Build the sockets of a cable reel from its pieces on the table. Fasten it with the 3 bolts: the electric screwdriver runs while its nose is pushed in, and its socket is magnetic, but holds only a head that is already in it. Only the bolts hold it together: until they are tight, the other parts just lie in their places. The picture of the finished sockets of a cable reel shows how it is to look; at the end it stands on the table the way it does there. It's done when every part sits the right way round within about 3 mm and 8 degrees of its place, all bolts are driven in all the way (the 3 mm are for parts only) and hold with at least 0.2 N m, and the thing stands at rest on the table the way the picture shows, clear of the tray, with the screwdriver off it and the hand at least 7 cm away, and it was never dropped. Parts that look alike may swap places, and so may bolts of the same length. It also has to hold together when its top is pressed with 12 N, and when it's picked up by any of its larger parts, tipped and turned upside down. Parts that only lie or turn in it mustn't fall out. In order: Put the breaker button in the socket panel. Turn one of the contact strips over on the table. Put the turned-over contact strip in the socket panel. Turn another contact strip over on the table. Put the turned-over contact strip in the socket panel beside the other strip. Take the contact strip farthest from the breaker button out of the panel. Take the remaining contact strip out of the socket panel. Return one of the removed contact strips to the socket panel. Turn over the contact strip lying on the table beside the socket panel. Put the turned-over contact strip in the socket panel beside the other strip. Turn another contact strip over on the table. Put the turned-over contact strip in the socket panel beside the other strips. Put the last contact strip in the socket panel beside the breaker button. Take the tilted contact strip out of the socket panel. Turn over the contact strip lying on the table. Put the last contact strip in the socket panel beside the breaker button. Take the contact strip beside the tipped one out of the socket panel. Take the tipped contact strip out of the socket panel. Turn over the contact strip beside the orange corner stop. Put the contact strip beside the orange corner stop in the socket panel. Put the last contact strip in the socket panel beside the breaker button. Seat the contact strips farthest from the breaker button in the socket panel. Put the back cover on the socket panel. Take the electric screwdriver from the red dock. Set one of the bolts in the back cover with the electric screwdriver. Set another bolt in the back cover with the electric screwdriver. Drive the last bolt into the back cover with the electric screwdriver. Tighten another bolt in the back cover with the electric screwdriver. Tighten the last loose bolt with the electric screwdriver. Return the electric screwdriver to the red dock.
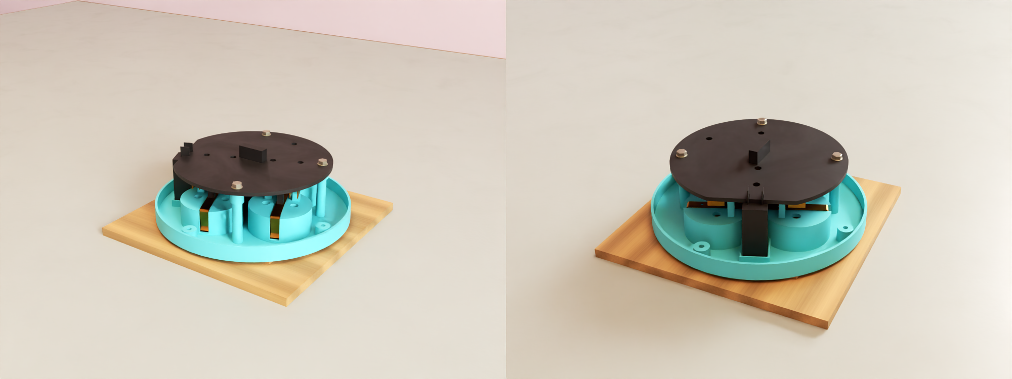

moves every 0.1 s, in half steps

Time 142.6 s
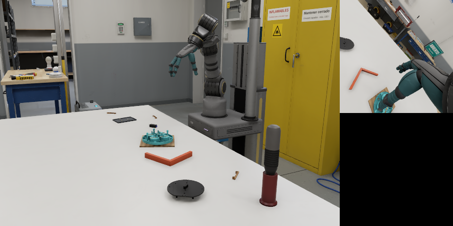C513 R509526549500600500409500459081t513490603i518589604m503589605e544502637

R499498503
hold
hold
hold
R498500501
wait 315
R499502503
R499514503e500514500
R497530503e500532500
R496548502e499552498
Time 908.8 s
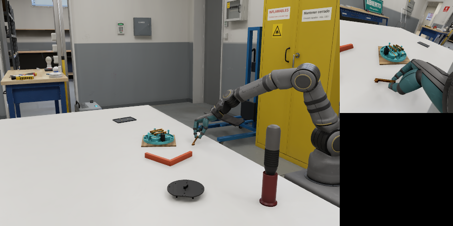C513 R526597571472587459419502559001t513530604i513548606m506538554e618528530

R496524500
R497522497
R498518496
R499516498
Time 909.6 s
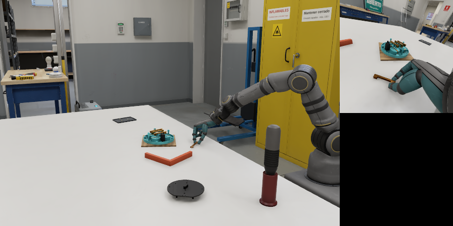C513 R525603570472587459419502559001t513530604i513548606m506538554e616530530

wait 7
Rt501504499i501496499
Rt500501500i500499500
Rt500499500i500501500
Rt500498500i500502500
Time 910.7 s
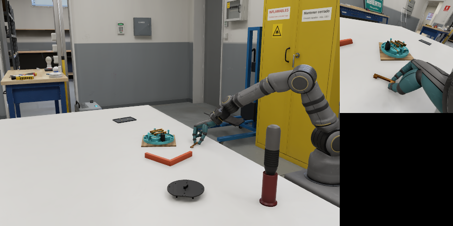C513 R525603570472587459419502559003t513528605i513549606m506538554e616530530

Rt500498500i500503500
Rt500498500i499504500
Rt500494500i499510500m500500502
Rm500501503
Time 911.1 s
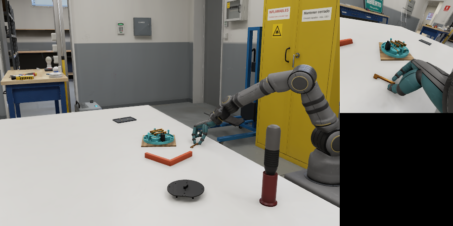C513 R525603570472587459419502559008t513525605i513552605m506538555e616530530

Rt500496500i499509500m500499505
Rt500499500i499506499m500500503
hold
Rt500501500m499500502
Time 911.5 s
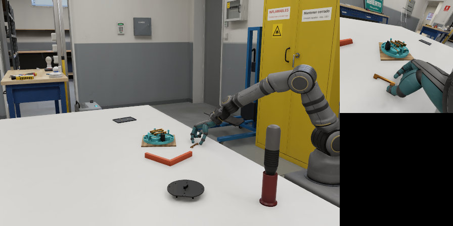C513 R525603570472587459419502559015t513521605i512560604m506538559e616530530

Rt500504499i500501500m499499503
Rt501517495i502486497m500499501
Rt503529488i504473491m500499498
Rt505532483i506467485
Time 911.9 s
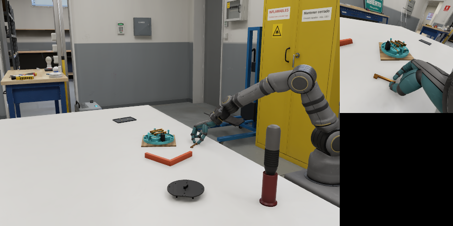C513 R525603570472587459419502559000t514536600i514548602m505537560e616530530

Rt503519491i504481492m500500497
Rt501510496i502489496m500500497
Rt500502500i501496499
Rt499495502i500503501m500500497
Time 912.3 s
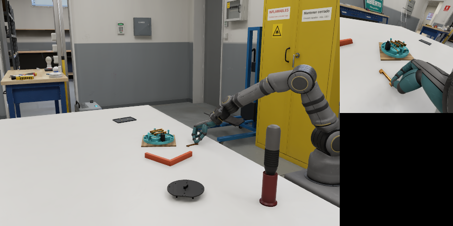C513 R525603570472587459419502559000t514539600i514546602m505536557e616530530

Rt498483504i498510503m500500503
hold
Rt498485503
Rt498489502i500502500m500500502
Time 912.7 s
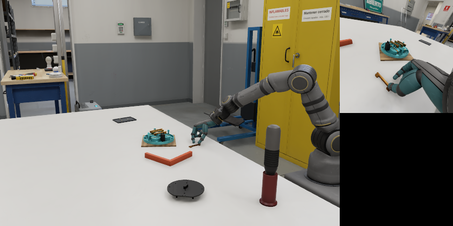C513 R525602570472587459420502559006t514527603i512556605m505536559e616530530

Rt498489502m500500502
Rt497489502
R499504498t497489501m500500502
Rt497490501
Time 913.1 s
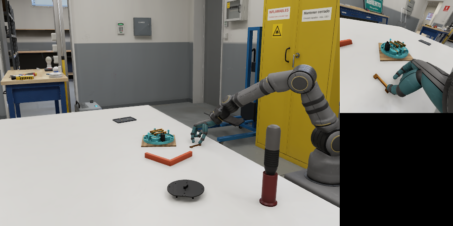C513 R525602570472587459420502559011t514523604i513556605m505536561e616530530

hold
Rt497491501
hold
Rt496491501
hold
hold
hold
Rt495491501
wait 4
Rt495491501
hold
hold
Rt494491501
hold
hold
Rt494491501
Rt494488501i500503500
Rt494486500i500504500
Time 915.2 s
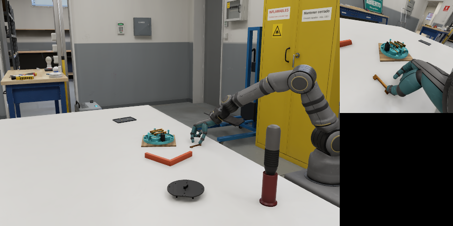C513 R524602570472587459420502559013t513522605i513558605m505536562e616530530

R503504497t494485500
Rt494485500
Rt495487500
hold
